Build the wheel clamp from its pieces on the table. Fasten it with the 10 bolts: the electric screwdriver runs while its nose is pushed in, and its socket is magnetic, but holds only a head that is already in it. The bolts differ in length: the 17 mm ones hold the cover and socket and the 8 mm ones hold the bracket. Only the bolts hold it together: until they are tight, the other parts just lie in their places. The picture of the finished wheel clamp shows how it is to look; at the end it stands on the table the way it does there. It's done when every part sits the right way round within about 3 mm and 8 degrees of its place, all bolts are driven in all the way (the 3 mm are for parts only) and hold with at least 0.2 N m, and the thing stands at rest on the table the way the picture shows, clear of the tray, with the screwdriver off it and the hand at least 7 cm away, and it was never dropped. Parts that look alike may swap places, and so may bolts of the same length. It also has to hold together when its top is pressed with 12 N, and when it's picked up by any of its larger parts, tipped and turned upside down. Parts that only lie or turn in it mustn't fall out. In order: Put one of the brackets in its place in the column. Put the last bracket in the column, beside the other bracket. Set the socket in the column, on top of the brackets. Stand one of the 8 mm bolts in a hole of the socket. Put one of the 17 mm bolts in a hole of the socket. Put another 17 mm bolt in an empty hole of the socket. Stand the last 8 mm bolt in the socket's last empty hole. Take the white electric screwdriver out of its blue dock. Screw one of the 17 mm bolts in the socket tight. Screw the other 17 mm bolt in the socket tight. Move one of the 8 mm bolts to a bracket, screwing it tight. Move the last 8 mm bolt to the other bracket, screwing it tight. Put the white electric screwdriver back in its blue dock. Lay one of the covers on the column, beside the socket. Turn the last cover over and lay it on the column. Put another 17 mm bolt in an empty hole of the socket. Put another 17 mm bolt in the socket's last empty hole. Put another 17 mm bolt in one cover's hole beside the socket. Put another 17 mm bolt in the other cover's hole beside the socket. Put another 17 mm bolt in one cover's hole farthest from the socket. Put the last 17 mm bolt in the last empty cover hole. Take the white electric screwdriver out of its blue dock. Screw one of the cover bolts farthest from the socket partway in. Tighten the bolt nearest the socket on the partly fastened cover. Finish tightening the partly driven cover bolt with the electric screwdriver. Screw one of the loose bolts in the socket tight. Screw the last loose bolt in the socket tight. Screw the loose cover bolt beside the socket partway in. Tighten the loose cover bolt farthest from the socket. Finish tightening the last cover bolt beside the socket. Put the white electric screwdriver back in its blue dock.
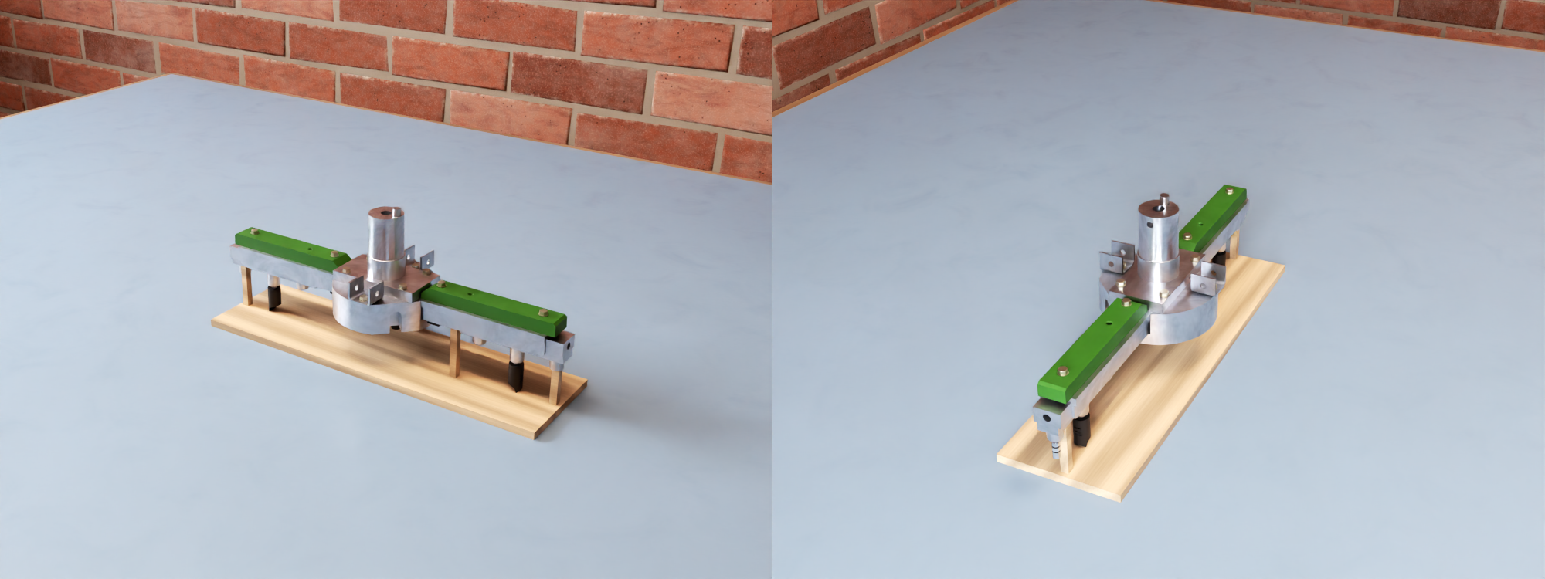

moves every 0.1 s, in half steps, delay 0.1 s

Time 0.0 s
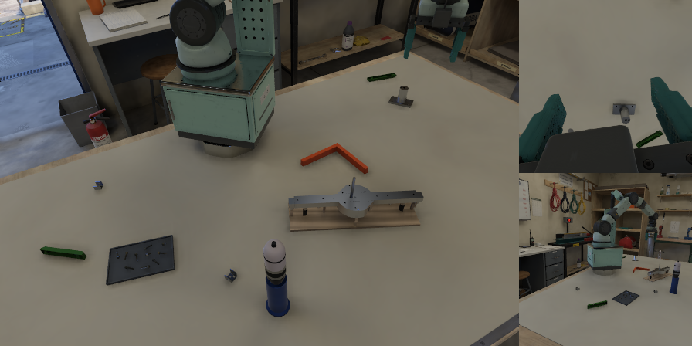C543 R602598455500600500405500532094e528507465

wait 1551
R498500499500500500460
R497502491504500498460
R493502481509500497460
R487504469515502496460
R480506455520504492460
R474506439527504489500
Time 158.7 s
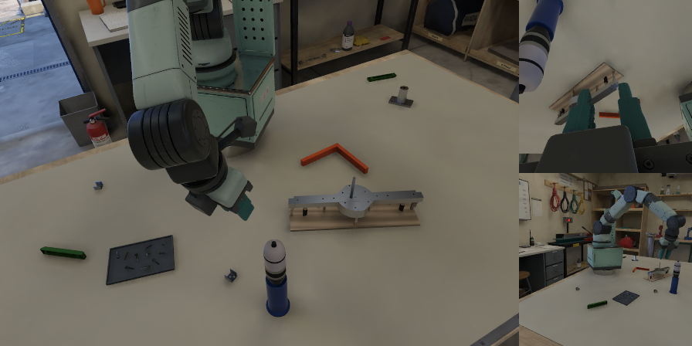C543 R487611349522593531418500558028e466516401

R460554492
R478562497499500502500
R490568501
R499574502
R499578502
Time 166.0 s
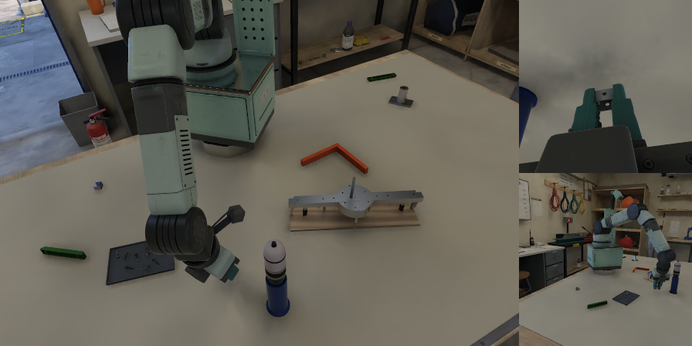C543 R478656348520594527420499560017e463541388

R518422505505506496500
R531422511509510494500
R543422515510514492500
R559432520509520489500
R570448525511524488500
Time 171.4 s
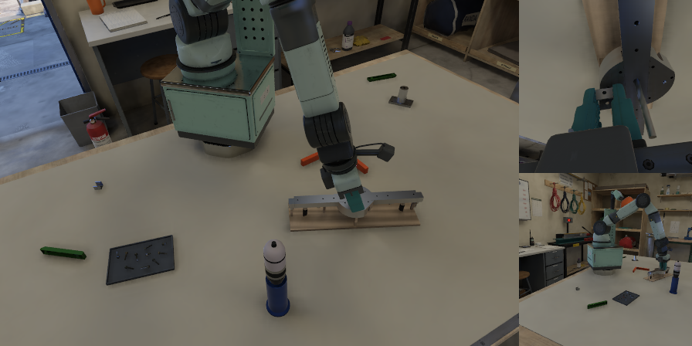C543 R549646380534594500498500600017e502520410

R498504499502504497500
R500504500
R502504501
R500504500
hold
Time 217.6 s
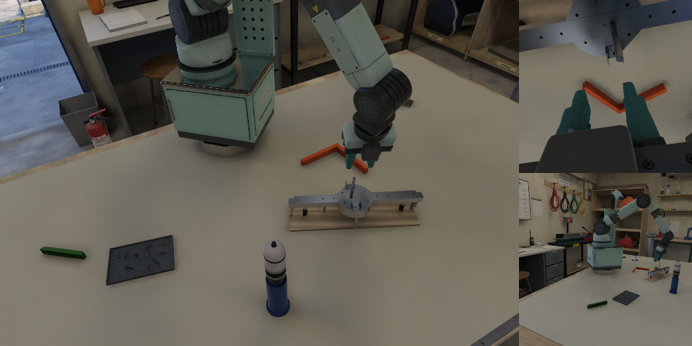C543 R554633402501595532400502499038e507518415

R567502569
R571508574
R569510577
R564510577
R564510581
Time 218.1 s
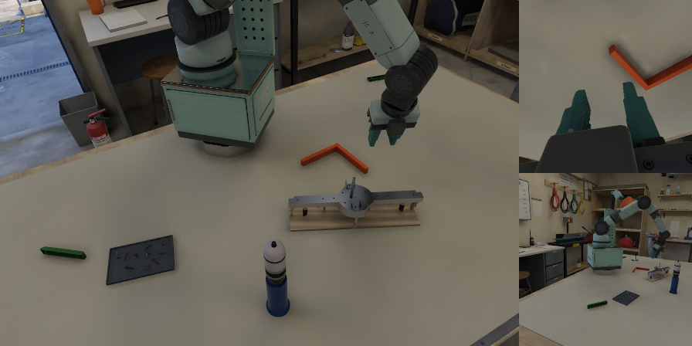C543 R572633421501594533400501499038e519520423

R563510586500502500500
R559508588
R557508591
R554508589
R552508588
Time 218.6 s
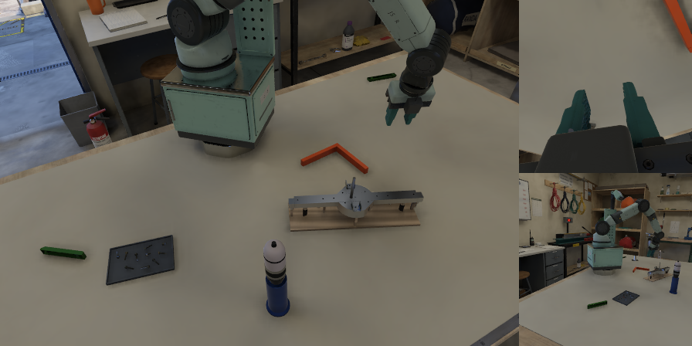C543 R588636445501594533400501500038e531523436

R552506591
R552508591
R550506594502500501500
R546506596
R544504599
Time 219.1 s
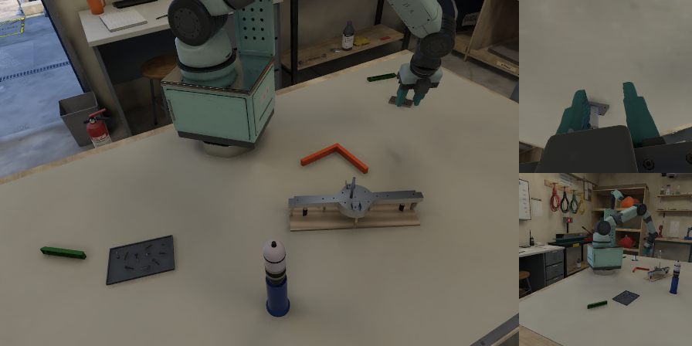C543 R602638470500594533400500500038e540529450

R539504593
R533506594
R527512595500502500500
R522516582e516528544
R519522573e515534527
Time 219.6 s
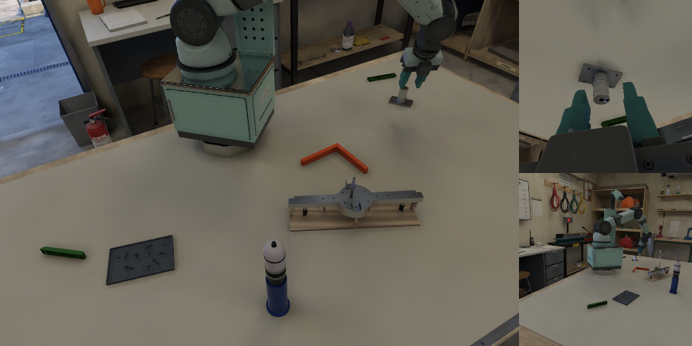C543 R612640497500594534400500501038e547536467

R516524552e512534511
R510522536501500498500
R505518518e506520499
R502514508
R502508501
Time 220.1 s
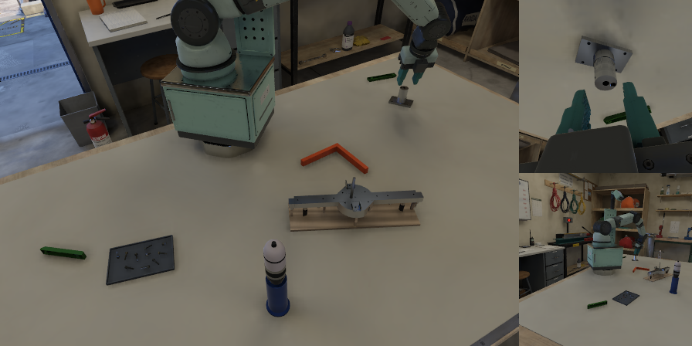C543 R615645510501594534400500501038e550544471

hold
hold
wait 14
R500502500
R500506500
R499510502
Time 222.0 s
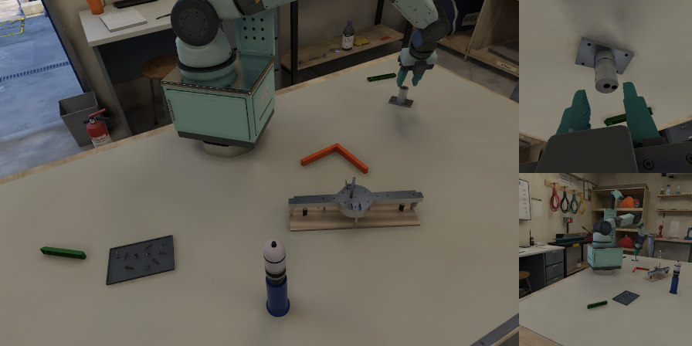C543 R615647510501594534400501501038e550545471

R498518503e503514495
R499524504
R501526503
R499526504499500502500
R498526503e504522498
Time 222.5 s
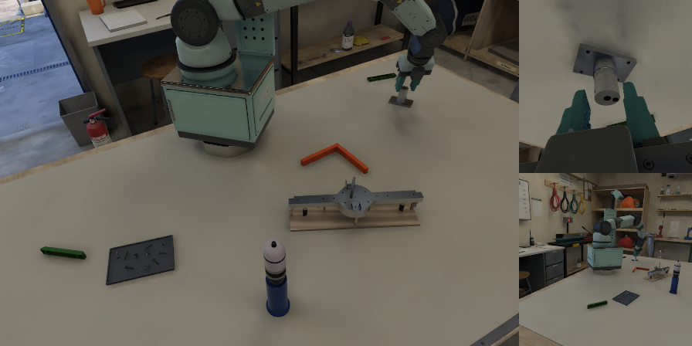C543 R615652511501594534400500501038e551549471

R499522504
R499516504
R501510503
R500506500
hold
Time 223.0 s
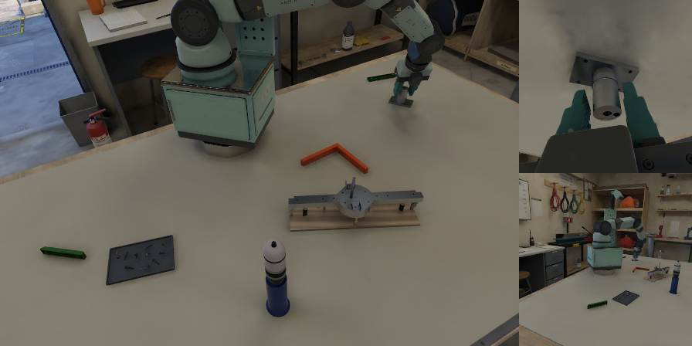C543 R615657512500594534400500501038e552554471

R500502500
R500500500500500500493
R500500500
hold
R500500500500500500493
hold
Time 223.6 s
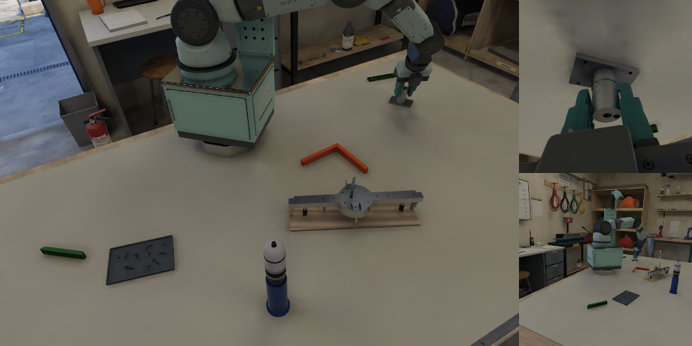C543 R615657512500594534400500501031e552554471

R500500500500500500493
hold
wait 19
R500494500
R499486497
R499478487496500499500
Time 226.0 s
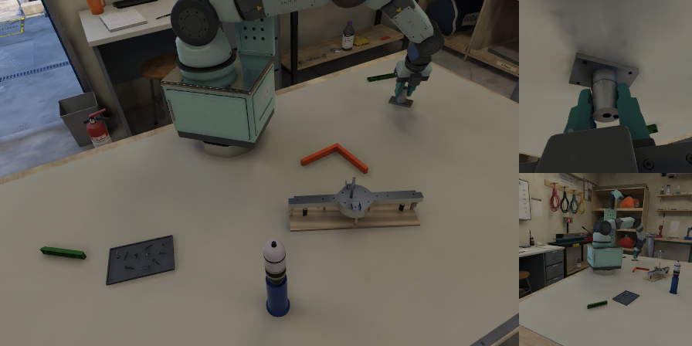C543 R615657512500594533400500501027e552554471

R496472471490498501500
R491468453483494501500
R487466436478492500500
R482470418474490499500
R476472402472490498500
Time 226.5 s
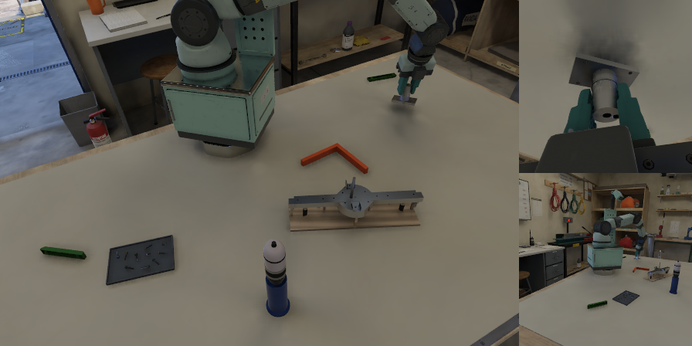C543 R613649502500597522400500497027e550544471

R470472398474488499500
R467474398478488500500
R465476397486488500500
R464478399491490499500
R464476403496490499500
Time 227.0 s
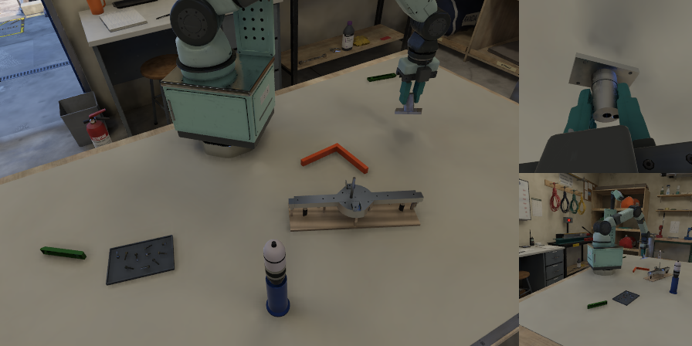C543 R606642475500600502401500486027e544531466

R461474407499488502500
R455474405499488502500
R450474406500488500500
R449474408500488500500
R449474415500490500500e456472444
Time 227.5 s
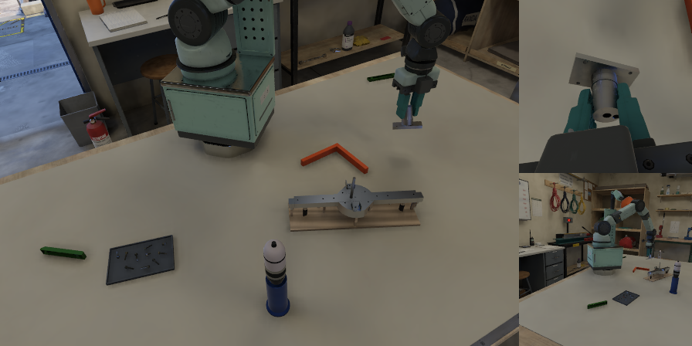C543 R594636448500600499403500476027e535521451

R448474417500490500500
R445474417500488500500
R442476418500488500500
R441478422502488501500
R440478421505488503500
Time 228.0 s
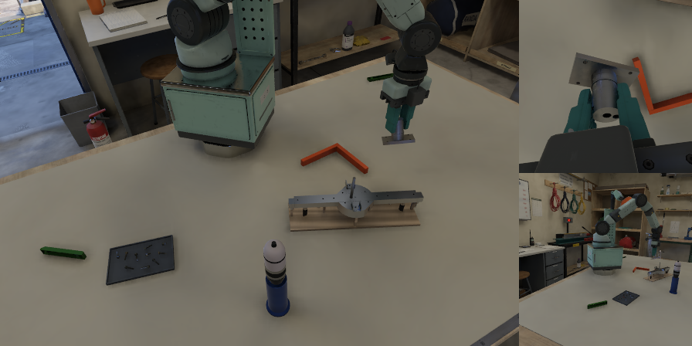C543 R579629425501600500406501465027e522513436

R438476420510488507500
R434476422516490508500
R436476426522490510500
R440480431525488512500
R446486440525490512500
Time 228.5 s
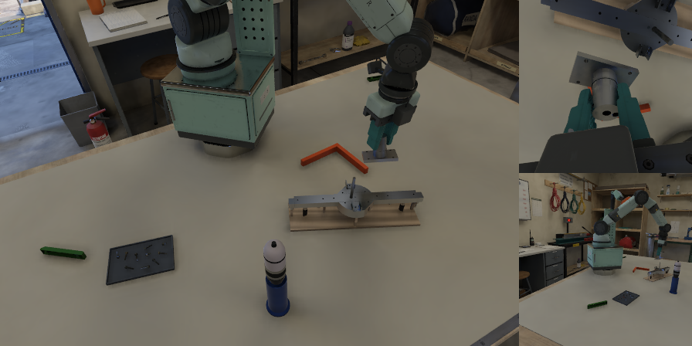C543 R562623403494599511411500455027e508512421

R451498450521492512500
R465506467516494508500
R477512480510496507500
R488514489505498503500
R496512495
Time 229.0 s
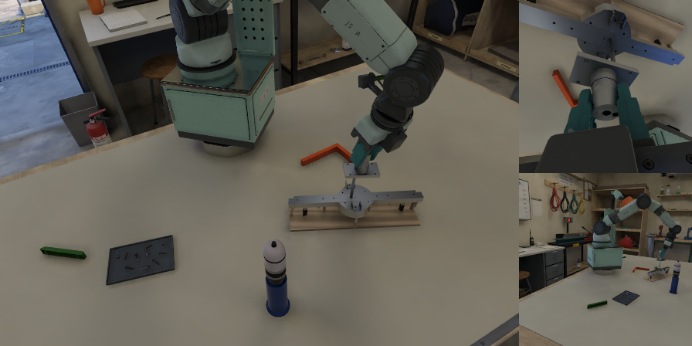C543 R551622391484595528414500449026e503521410

R499508497
R500504500
hold
R500500500
hold
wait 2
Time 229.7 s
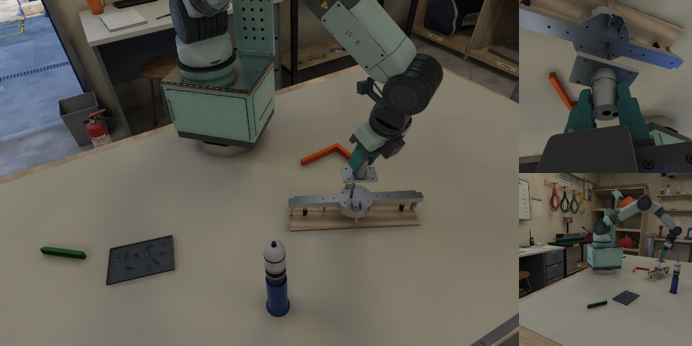C543 R550624390483594528414500449026e504522409

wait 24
R500500500496496499500
R500500500492494497500
R500500500
R498500499
hold
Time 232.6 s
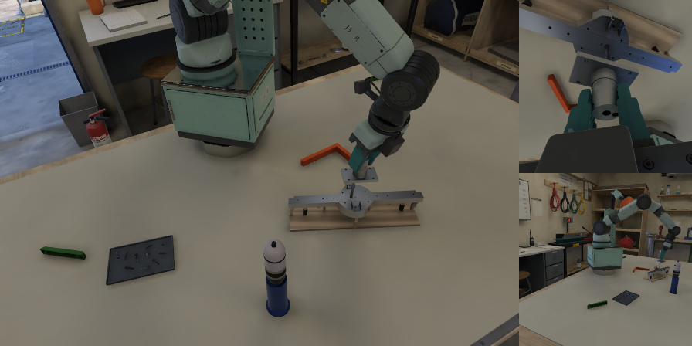C543 R550625390484595525416499446026e504521410

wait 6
R500502500
R500504500
R500506500
R500506500
hold
hold
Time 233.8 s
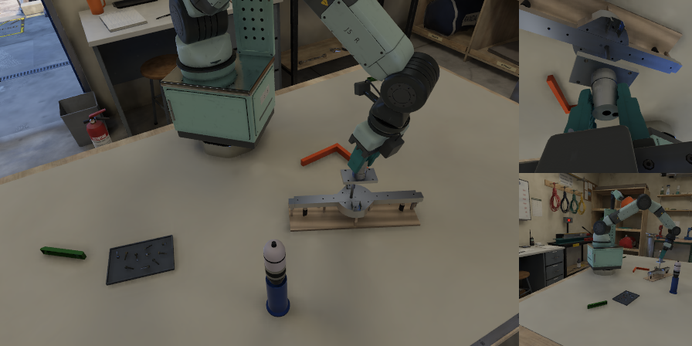C543 R550625390483595525416499446026e504521410

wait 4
R501506503
R502506501
R503506499
hold
R501504498
R498504499
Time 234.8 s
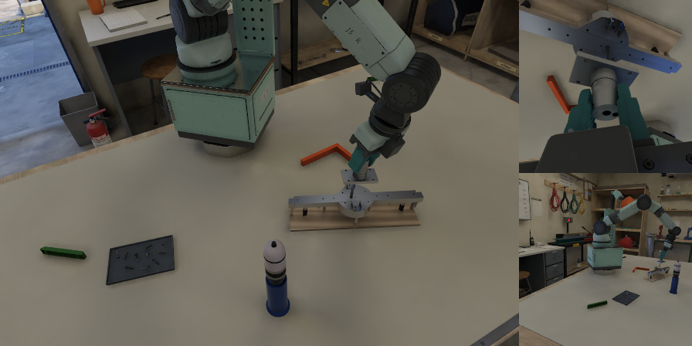C543 R550625390483595525416499446026e504521410

R497506498
R496506499
R493506500
R492506502
hold
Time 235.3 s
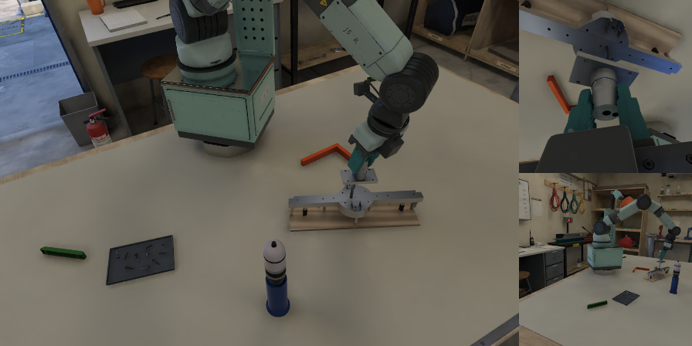C543 R550626390484596525416500446026e504521410

R497502501
R499502502500500500500
R500504500
R500504500
R500506500500500500500
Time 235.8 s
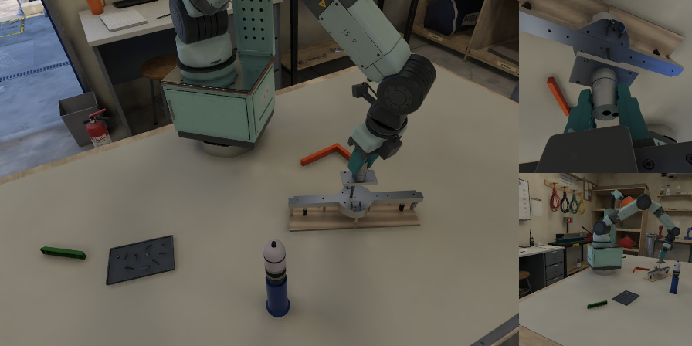C543 R550627390485596524416500446026e503521410

R500506500499500497500
R500506500
R500506500500500500500
R500508500
R500508500
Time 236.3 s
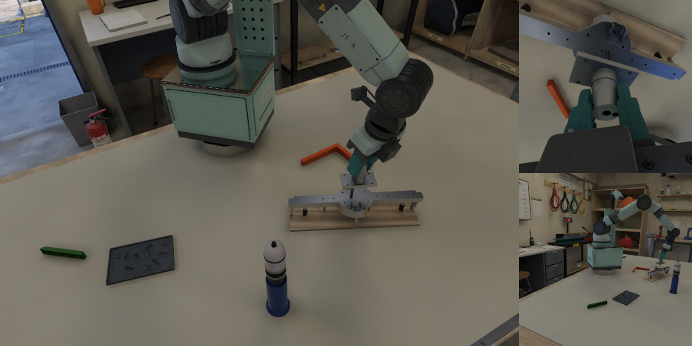C543 R550629390485596524416501446026e503522409

R500508500
R500508500
R500508500
R500506500
R500506500
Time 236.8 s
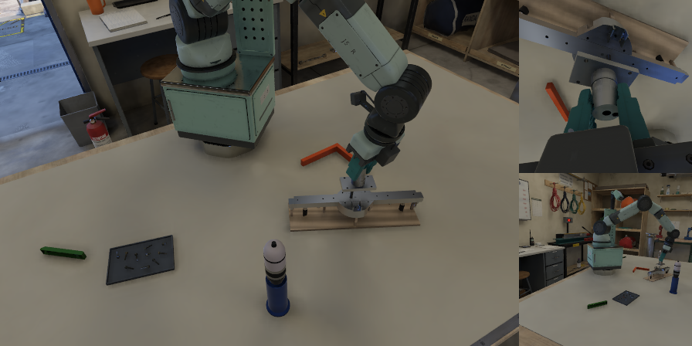C543 R550631390486596524416501446026e504523408

R500508500
R500508500
R500506500
R500506500
R500506500
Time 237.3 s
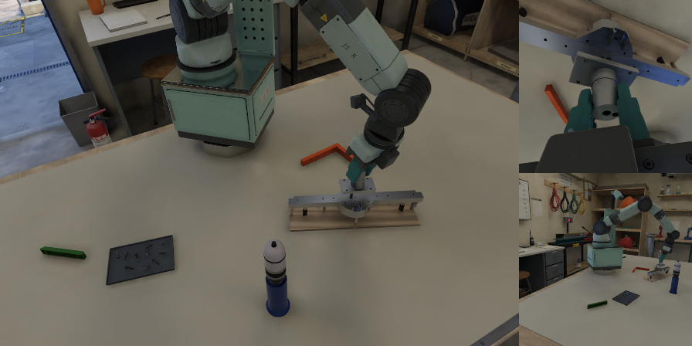C543 R550632390485596524416501446026e505524408

R500506500500500500500
R500504500
R500504500502500501500
hold
R499502502
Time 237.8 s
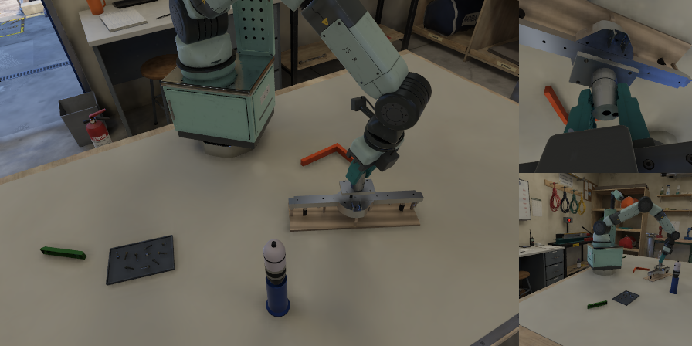C543 R550634390485596525416500446026e505526408

R500504500
R500506500
R500506500
R500506500
R500508500
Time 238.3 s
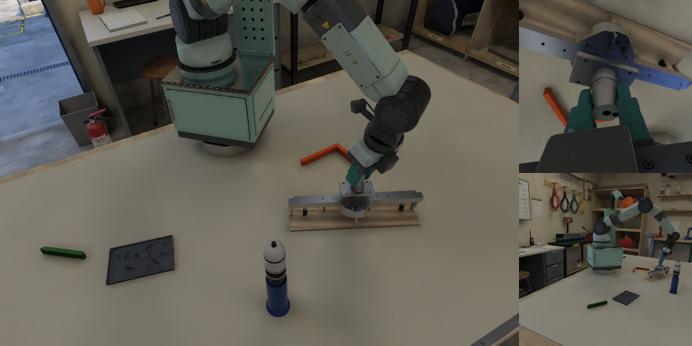C543 R550635390485596525416500446026e506526407

R500508500
R500508500
R500506500
R500506500
R500508500
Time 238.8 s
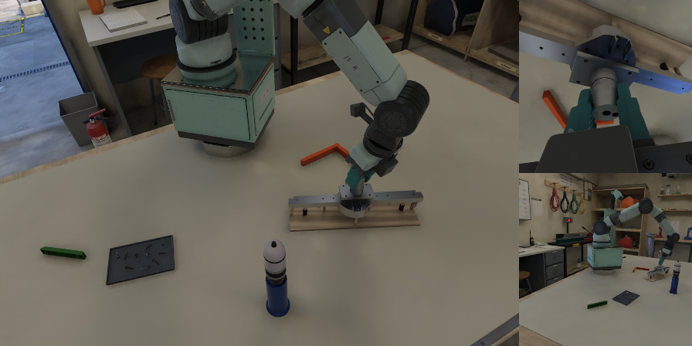C543 R550637390485596525416500446026e506528407

R500508500
R500508500
R500506500
R500506500
R500506500
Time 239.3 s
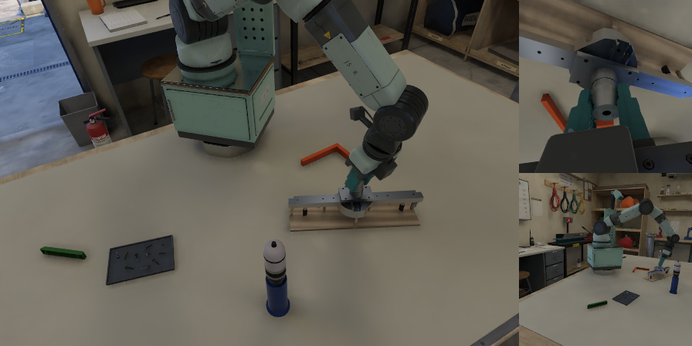C543 R550640390485596525416500446026e507529406

R500508500
R500508500
R500508500
R500508500
R500510500500500500500
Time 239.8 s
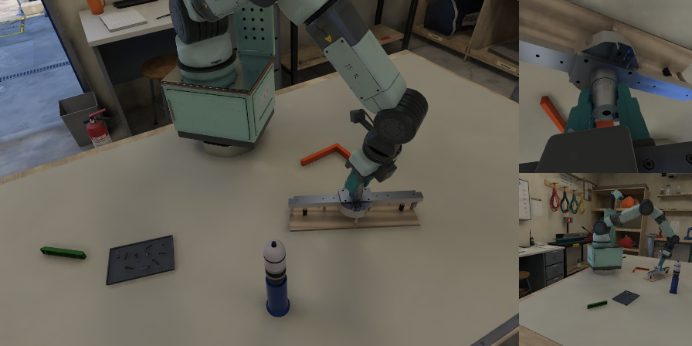C543 R550641390484596525416500446026e507530406

R499510502499500502500
R499508502
R497506501
hold
hold
R500500500500500500500
hold
hold
hold
hold
hold
hold
hold
hold
hold
hold
hold
hold
hold
hold
hold
hold
hold
hold
hold
hold
hold
hold
hold
hold
hold
hold
hold
hold
hold
hold
hold
hold
hold
R500500500500500500514
R500500500500500500505
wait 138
R500498500
R500492500
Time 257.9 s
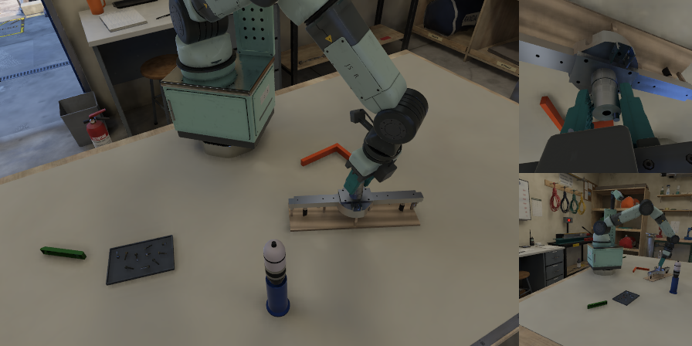C543 R550641390484596525416500446031e507530406

R501484498
R501474496
R502462494
R500452493502502501500
R492452490503504502493
